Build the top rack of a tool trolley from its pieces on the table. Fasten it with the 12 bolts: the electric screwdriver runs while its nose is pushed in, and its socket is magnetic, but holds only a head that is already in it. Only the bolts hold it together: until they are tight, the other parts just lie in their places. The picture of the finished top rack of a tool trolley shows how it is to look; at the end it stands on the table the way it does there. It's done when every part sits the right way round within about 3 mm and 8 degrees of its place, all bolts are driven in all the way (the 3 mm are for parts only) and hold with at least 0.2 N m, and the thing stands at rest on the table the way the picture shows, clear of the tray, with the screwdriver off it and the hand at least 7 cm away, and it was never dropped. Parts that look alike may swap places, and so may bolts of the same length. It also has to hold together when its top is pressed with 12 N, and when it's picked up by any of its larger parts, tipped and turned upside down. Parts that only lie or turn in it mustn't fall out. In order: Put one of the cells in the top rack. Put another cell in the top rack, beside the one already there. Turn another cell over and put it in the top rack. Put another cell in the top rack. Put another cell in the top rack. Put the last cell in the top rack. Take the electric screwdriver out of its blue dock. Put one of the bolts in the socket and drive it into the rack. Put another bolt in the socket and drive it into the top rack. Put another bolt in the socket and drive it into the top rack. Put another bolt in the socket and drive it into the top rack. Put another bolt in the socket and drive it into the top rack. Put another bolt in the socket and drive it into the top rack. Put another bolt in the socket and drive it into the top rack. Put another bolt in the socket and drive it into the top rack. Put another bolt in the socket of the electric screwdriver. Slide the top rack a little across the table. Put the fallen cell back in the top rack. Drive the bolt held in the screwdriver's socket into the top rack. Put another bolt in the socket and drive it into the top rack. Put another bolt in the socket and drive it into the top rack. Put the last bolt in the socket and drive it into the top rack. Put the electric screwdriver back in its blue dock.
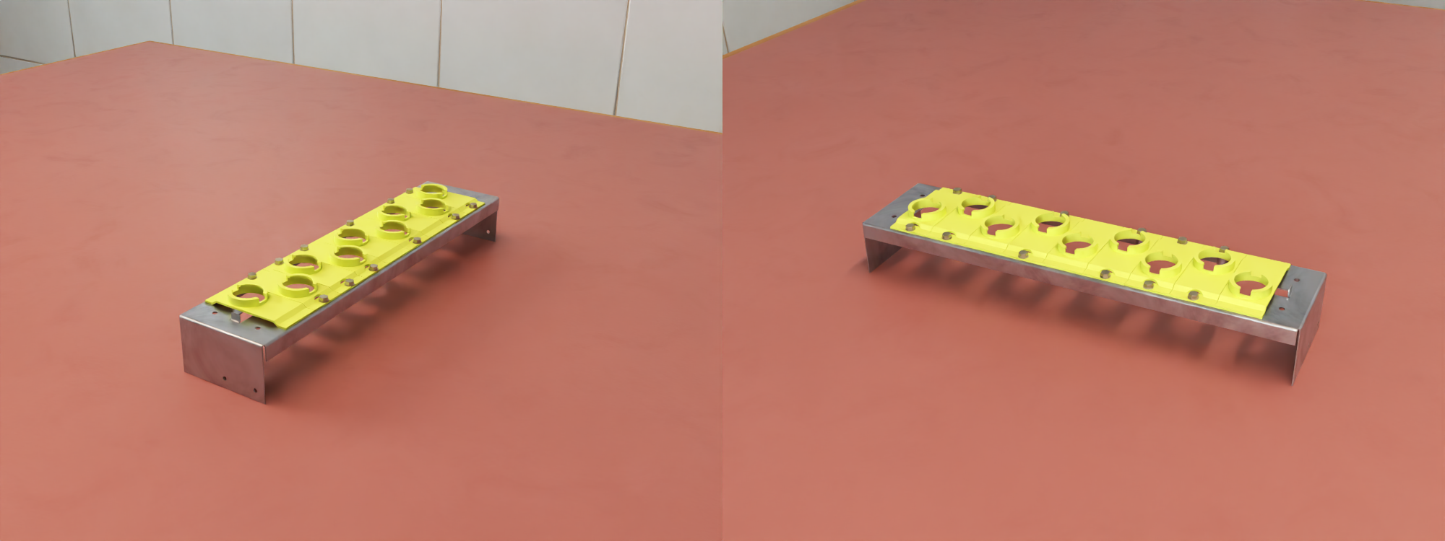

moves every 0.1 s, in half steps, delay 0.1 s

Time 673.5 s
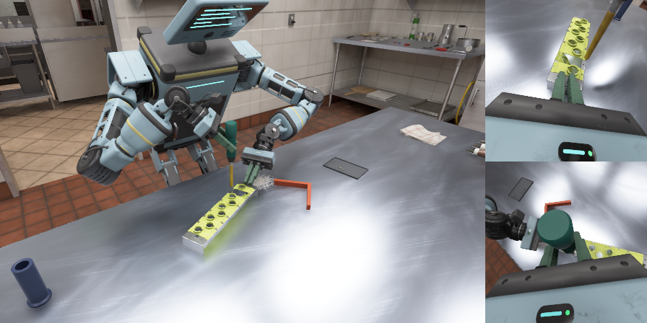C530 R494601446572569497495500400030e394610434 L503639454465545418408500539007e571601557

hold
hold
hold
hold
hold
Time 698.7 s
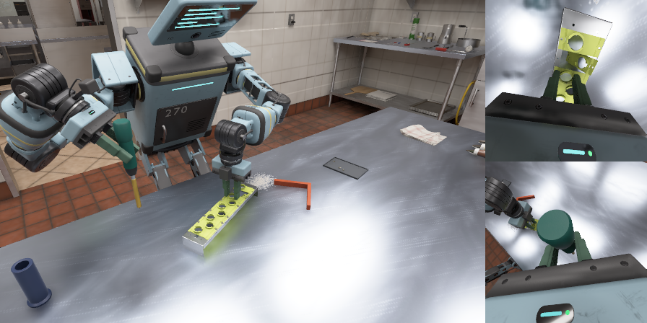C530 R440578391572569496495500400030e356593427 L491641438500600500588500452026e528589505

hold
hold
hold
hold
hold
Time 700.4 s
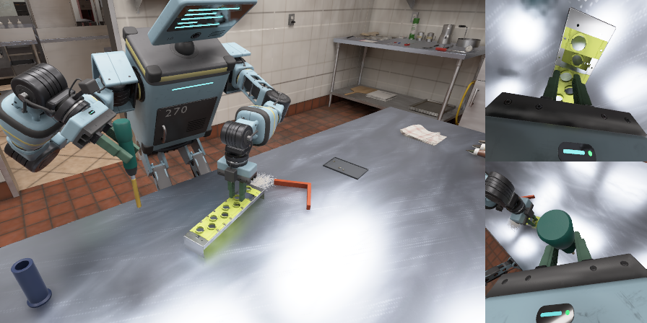C530 R440578391572569496495500400030e356593427 L495640435500600501588501452026e528589505

L509500494
L507500497
L504500498
L504500498
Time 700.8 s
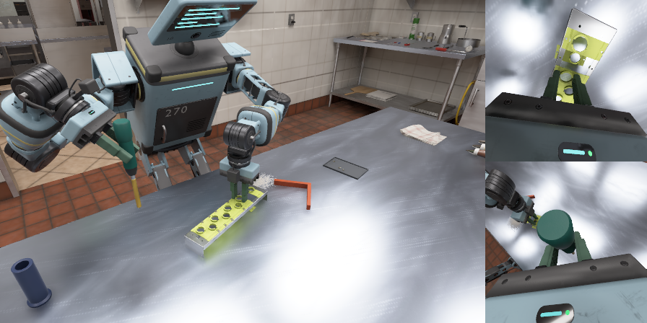C530 R440578391572569496495500400030e356593427 L497640434500600501587501452026e528588505

hold
hold
hold
hold
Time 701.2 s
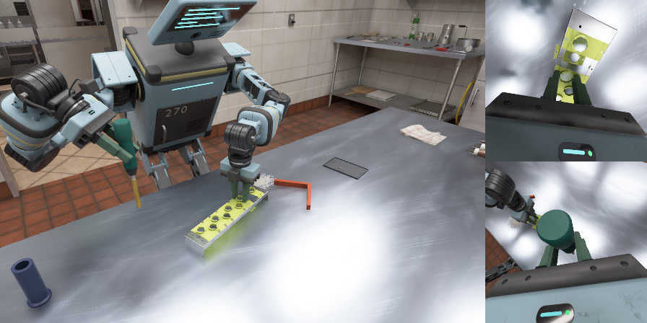C530 R440578391572569496495500400030e356593427 L497640434500600501588500452026e528588505

hold
hold
hold
hold
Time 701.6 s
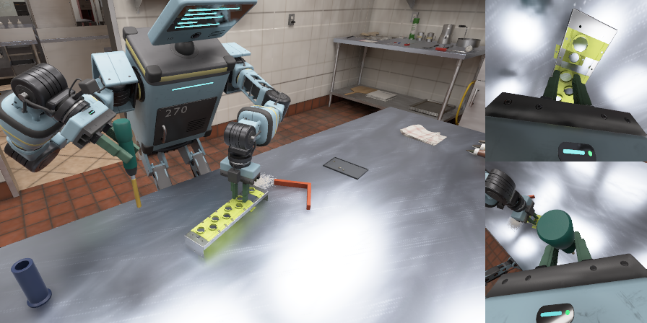C530 R440578391572569496495500400030e356593427 L497640434500600501588500452026e528588505

hold
hold
hold
hold
hold
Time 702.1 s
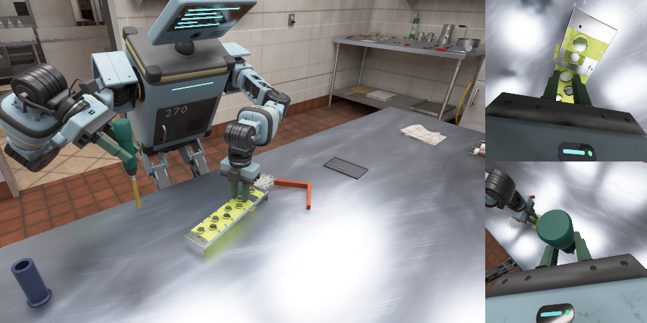C530 R440578391572569496495500400030e356593427 L497640434500600501588500452026e528588505

hold
hold
hold
hold
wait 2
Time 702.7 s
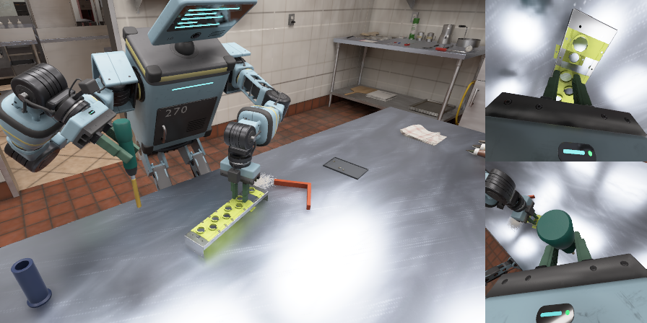C530 R440578391572569496495500400030e356593427 L497640434500600501588500452026e528588505

hold
hold
hold
hold
hold
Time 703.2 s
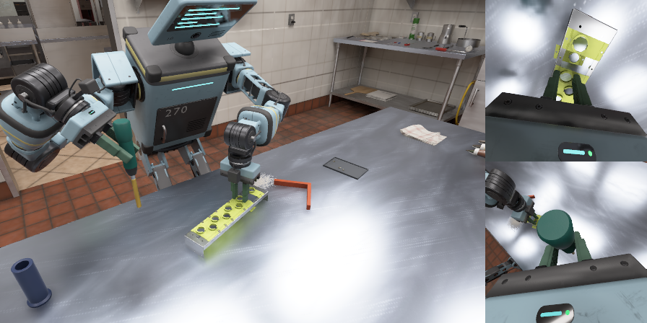C530 R440578391572569496495500400030e356593427 L497640434500600501588500452026e528588505

hold
hold
hold
hold
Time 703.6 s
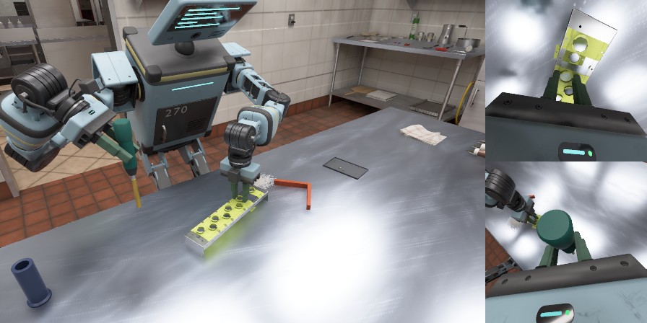C530 R440578391572569496495500400030e356593427 L497640434500600501588500452026e528588505

hold
hold
hold
hold
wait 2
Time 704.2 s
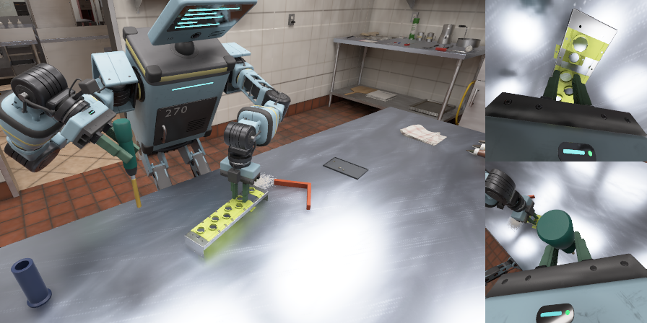C530 R440578391572569496495500400030e356593427 L497640434500600501588500452026e528588505

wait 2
L501500498
L504500498500502500500
L506500494500504500500
L509500494500506500500
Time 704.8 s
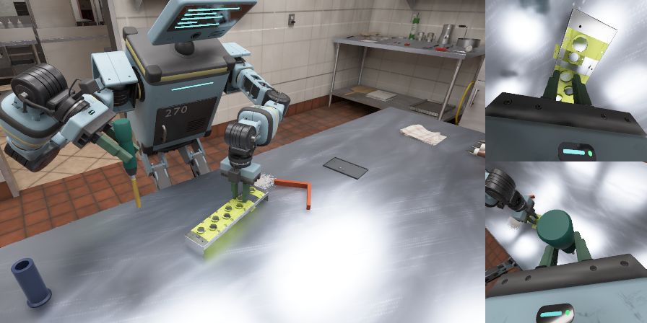C530 R440578391572569496495500400030e356593427 L498640434500600501587501451026e527588505

L510500492500506500500
L511500491500508500500
L512500489498508499500
L512500489498508499500
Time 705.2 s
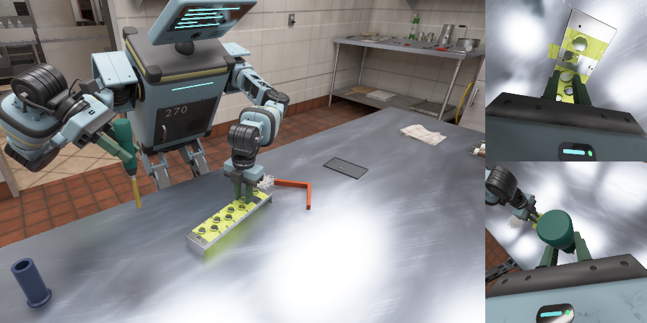C530 R440578391572569496495500400030e356593427 L500640432500600501584501446026e527588504

L514500490500510500500
L514500490500510500500
L512500489500508500500
L512500489500508500500
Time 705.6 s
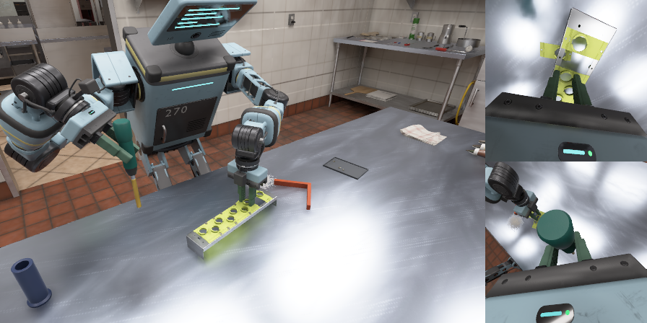C530 R440578391572569496495500400030e356593427 L503640430500600500580500440026e526587503

L513500487500510500500
L513500487500510500500
L513500487500510500500
L512500486498508499500
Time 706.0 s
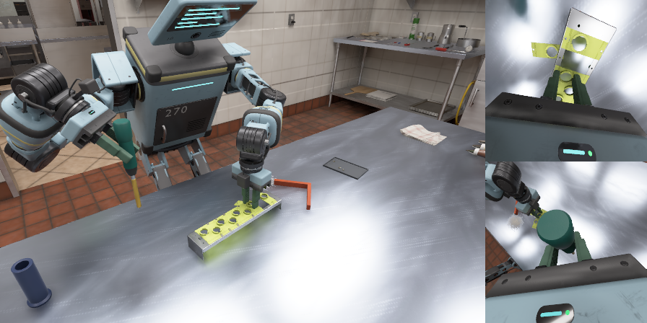C530 R440578391572569496495500400030e356593427 L506640427500600501575501434026e523585502

L512500486498508499500
L511500488500510500500
L509500489500508500500
L507500490500506500500
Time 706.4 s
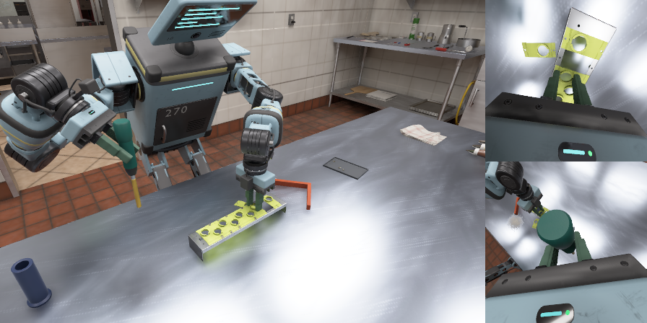C530 R440578391572569496495500400030e356593427 L508640424500600501571501429026e520584500

L507500493500506500500
L506502494
L503502495500502500500
hold
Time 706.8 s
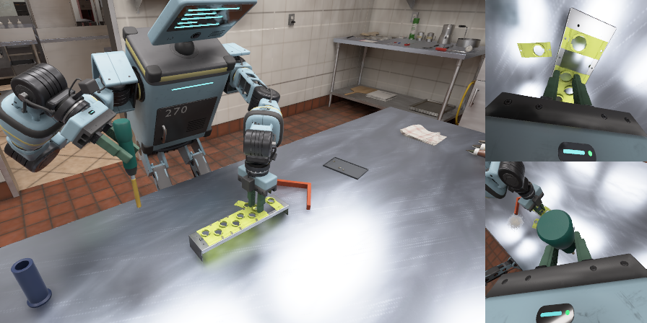C530 R440578391572569496495500400030e356593427 L509640423500600501568501427026e517583499

hold
hold
hold
hold
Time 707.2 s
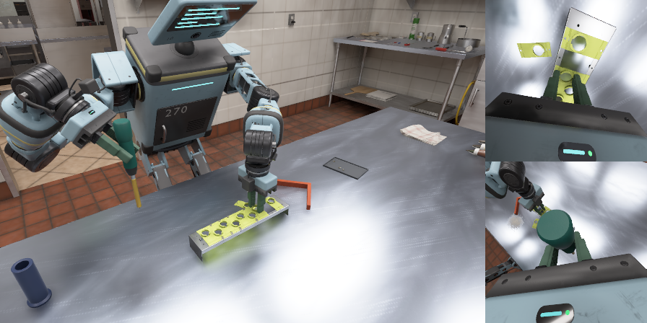C530 R440578391572569496495500400030e356593427 L509640423500600501568501427026e517583499

hold
hold
hold
hold
hold
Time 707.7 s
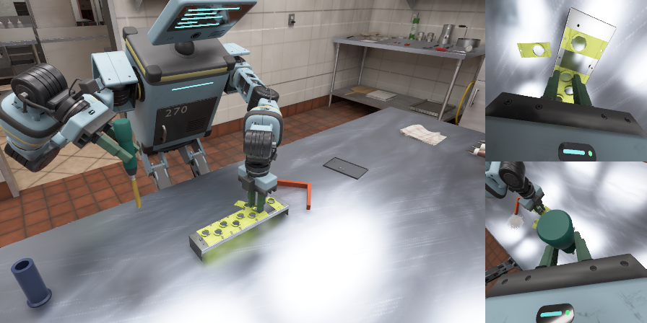C530 R440578391572569496495500400030e356593427 L509640423500600501568501427026e517583499

hold
hold
hold
hold
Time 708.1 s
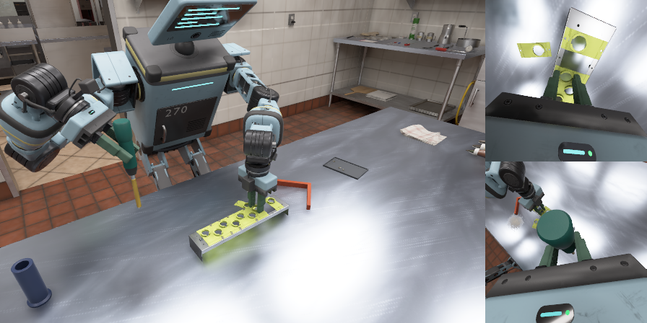C530 R440578391572569496495500400030e356593427 L509640423500600501568501427026e517583499

hold
hold
hold
hold
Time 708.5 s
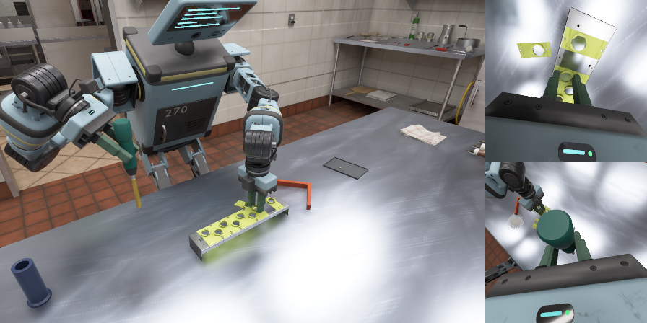C530 R440578391572569496495500400030e356593427 L509640423500600501568501427026e517583499

hold
hold
hold
hold
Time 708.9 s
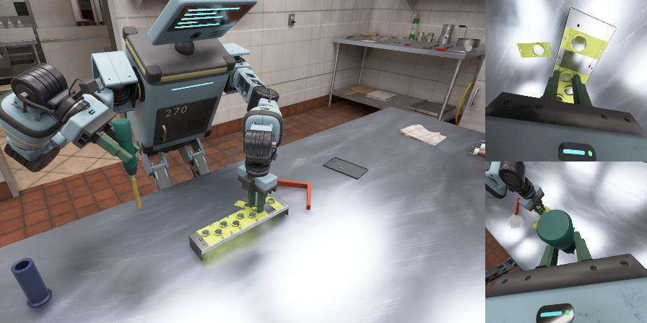C530 R440578391572569496495500400030e356593427 L509640423500600501568501427026e517583499

hold
hold
hold
hold
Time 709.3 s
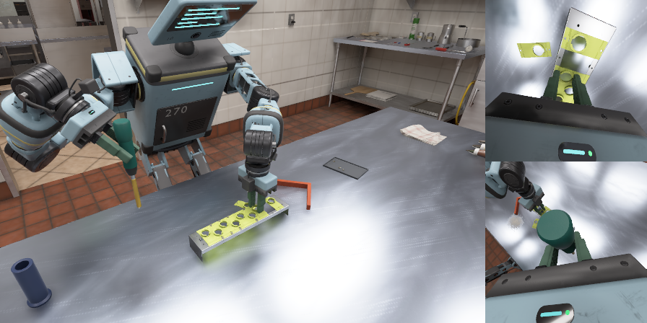C530 R440578391572569496495500400030e356593427 L509640423500600501568501427026e517583499

hold
hold
hold
hold
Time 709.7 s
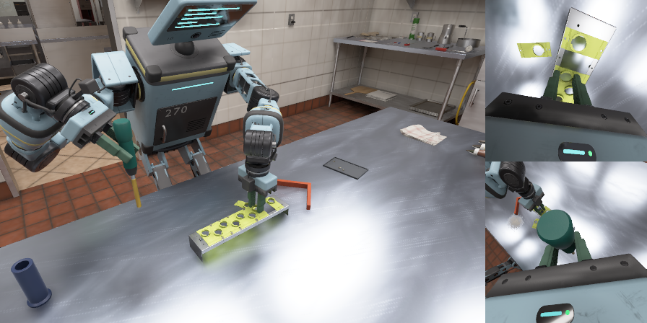C530 R440578391572569496495500400030e356593427 L509640423500600501568501427026e517583499

hold
hold
hold
hold
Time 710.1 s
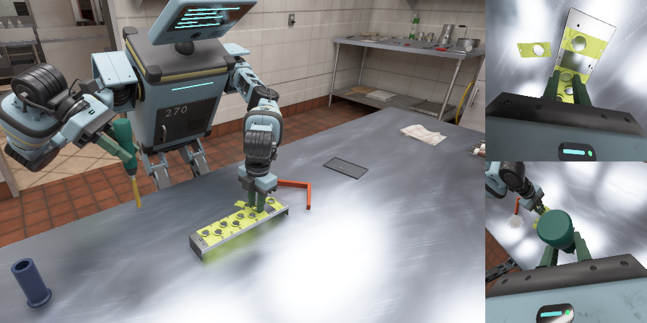C530 R440578391572569496495500400030e356593427 L509640423500600501568501427026e517583499

hold
hold
hold
hold
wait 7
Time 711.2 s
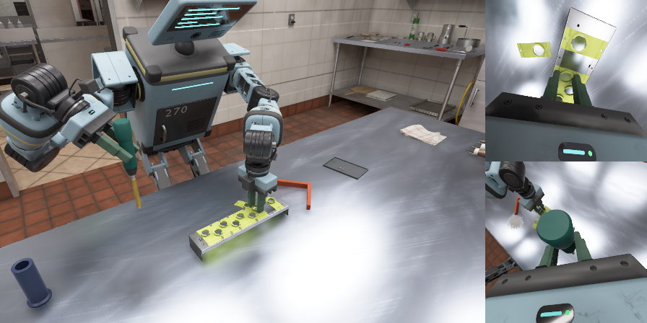C530 R440578391572569496495500400030e356593427 L509640423500600501568501427026e517583499

hold
hold
hold
hold
hold
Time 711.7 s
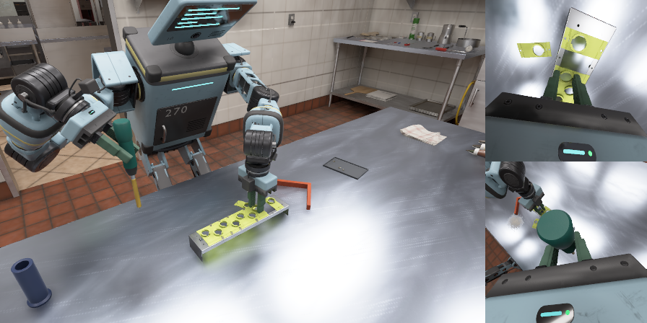C530 R440578391572569496495500400030e356593427 L509640423500600501568501427026e517583499

L501502498498500499514
L501502498498500499507
hold
L502498501
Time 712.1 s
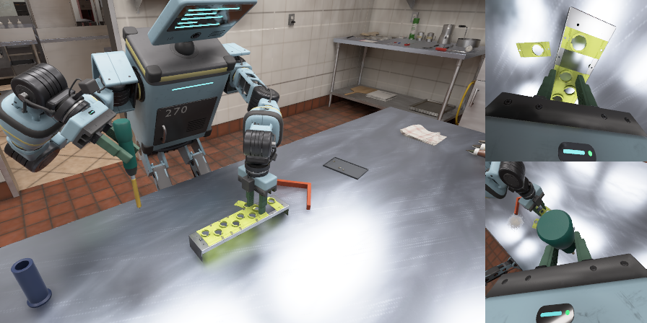C530 R440578391572569496495500400030e356593427 L509641422500600501568500426033e517583499

L502494501
L500486500
L500476500500500500503
L498468503
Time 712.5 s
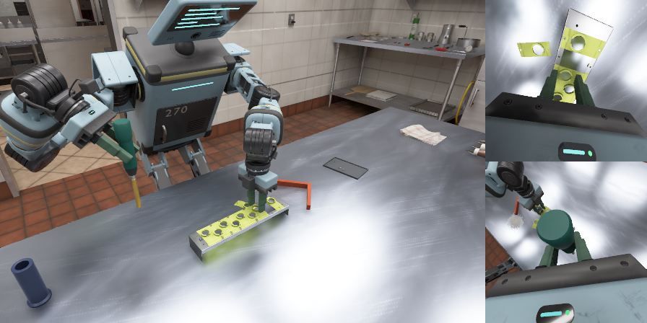C530 R440578391572569496495500400030e356593427 L510638422500600500568500427033e517583499

L496464509500496500500e522480507
L491466521500490500500
L486474536500484500500
L481488547502478501500
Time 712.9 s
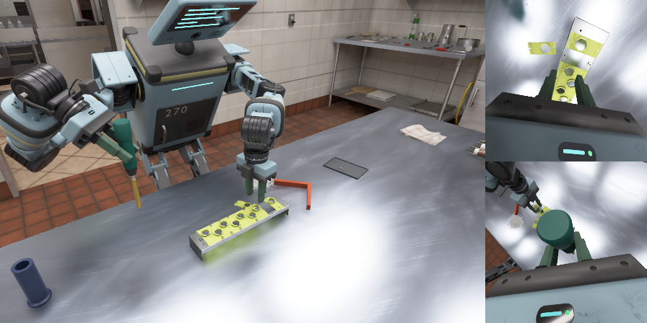C530 R440578391573569496495500400030e356593427 L508631426501600500572500430036e522579501

L480498552502476501500
L479510549500478500500
L482520541500482500500
L488532528502486501500
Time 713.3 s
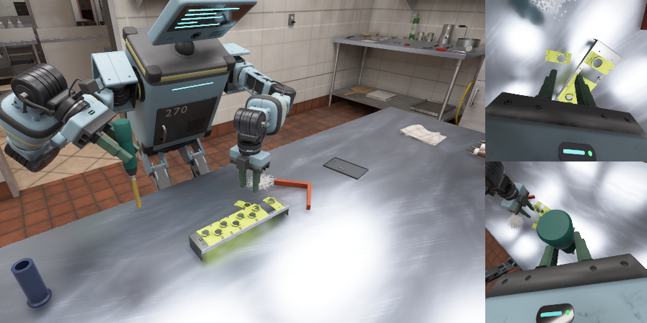C530 R440578391573569496495500400030e356593427 L504631436501600500582499443036e532583507

L494542513
L498548503
L500546500
L500536500
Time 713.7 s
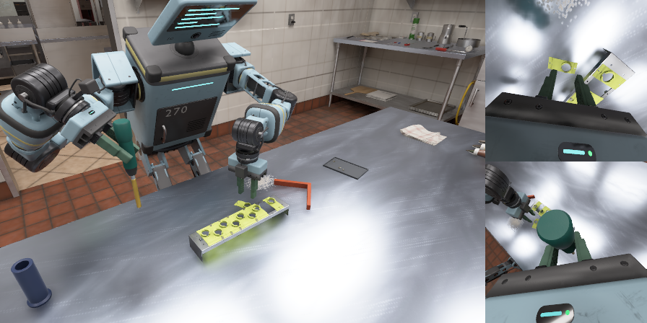C530 R440578391572569496495500400030e356593427 L503641439500600501585500447036e534588509

L500522500
L500512500
Le503496502
hold
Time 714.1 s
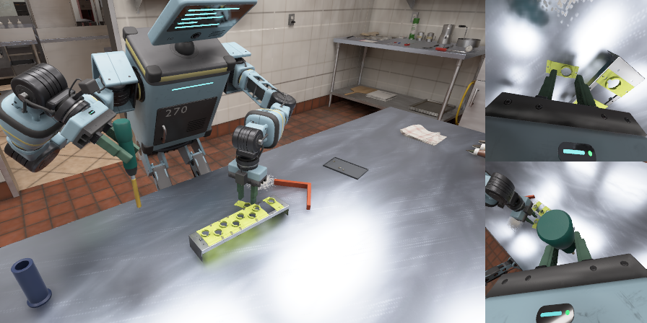C530 R440578391572569496495500400030e356593427 L503645439500600501585500447036e533591509

hold
hold
hold
hold
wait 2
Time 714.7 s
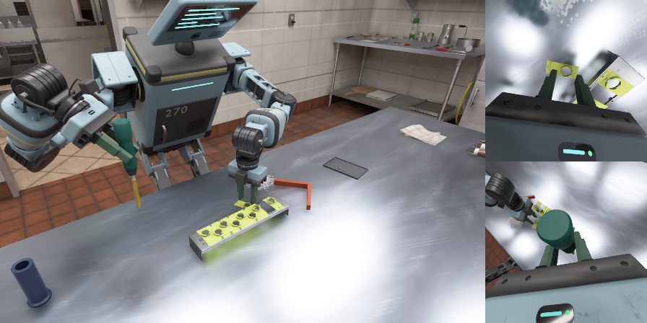C530 R440578391572569496495500400030e356593427 L503645439500600501585500447036e534591509

hold
hold
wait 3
L500502500500498500503
L500510500
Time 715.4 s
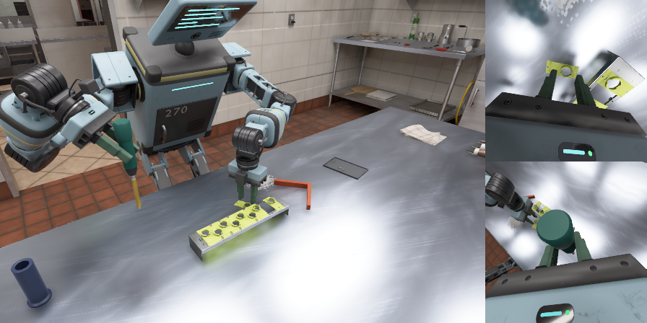C530 R440578391572569496495500400030e356593427 L503645439500600501585500447036e534591509

L499518502
L499520502500502500494
L500518500
L500516500
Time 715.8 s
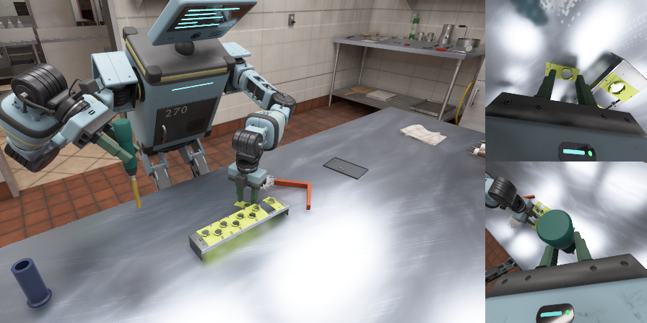C530 R440578391572569496495500400030e356593427 L503648439500600501585500447038e533592510

L500512500
L500508500
hold
hold
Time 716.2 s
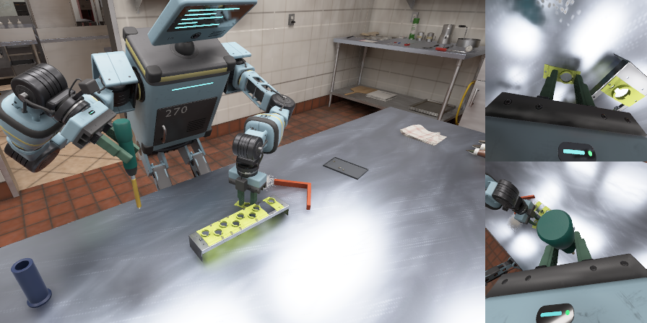C530 R440578391572569496495500400030e356593427 L503651439500600501585500447033e533594510

L500502500500498500488
hold
hold
hold
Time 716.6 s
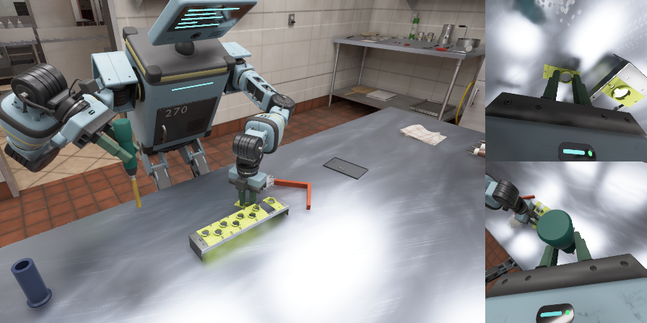C530 R440578391572569496495500400030e356593427 L503651439500600501585500448025e533594510

hold
hold
hold
hold
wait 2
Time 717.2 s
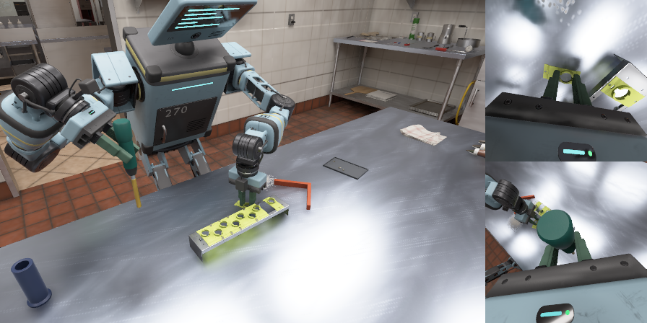C530 R440578391572569496495500400030e356593427 L503651439500600501585500448025e533594510

hold
hold
hold
hold
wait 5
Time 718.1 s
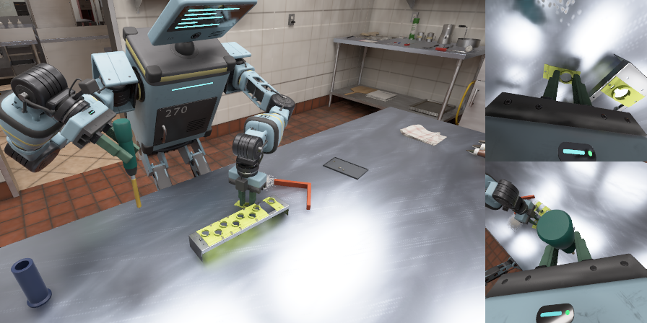C530 R440578391572569496495500400030e356593427 L503651439500600501585500448025e533594510

hold
hold
hold
hold
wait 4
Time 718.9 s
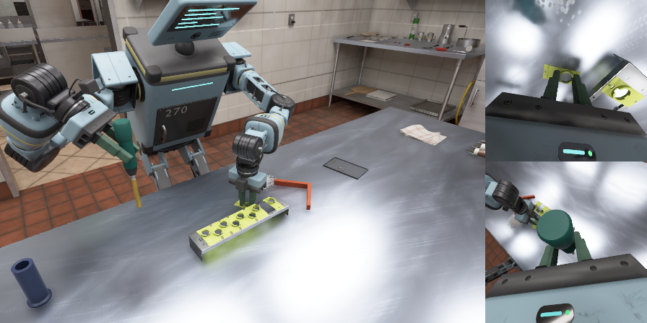C530 R440578391572569496495500400030e356593427 L503651439500600501585500448025e533594510

hold
hold
hold
hold
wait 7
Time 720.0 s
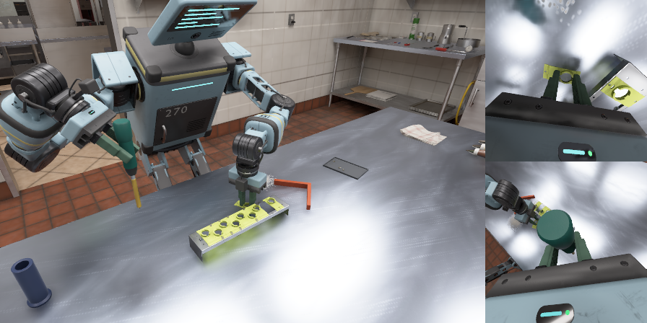C530 R440578391572569496495500400030e356593427 L503651439500600501585500448025e533594510

hold
hold
hold
hold
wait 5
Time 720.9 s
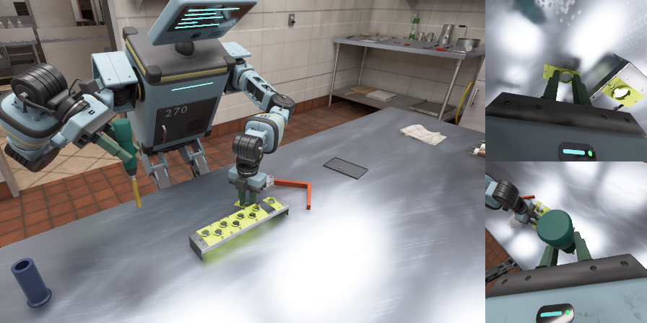C530 R440578391572569496495500400030e356593427 L503651439500600501585500448025e533594510

hold
hold
hold
hold
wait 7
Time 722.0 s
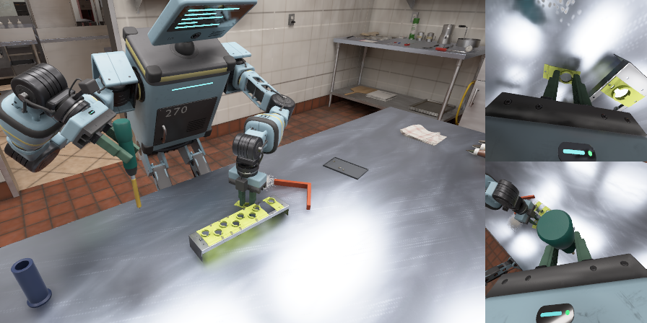C530 R440578391572569496495500400030e356593427 L503651439500600501585500448025e533594510

L500496500
L499486502
L498466499
L498448499
L500436500
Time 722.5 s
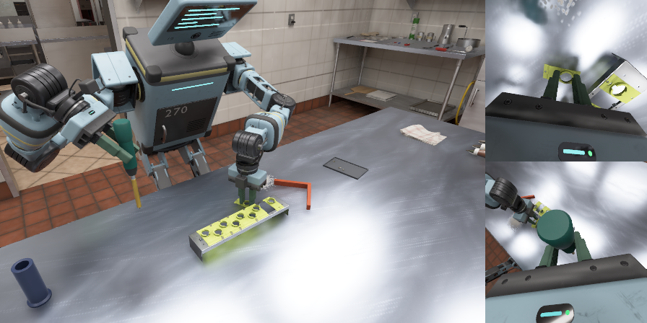C530 R440578391572569496495500400030e356593427 L503648439500600501585500448025e533592509

L502434501
L500436500e505462496
L500440500
L500454500
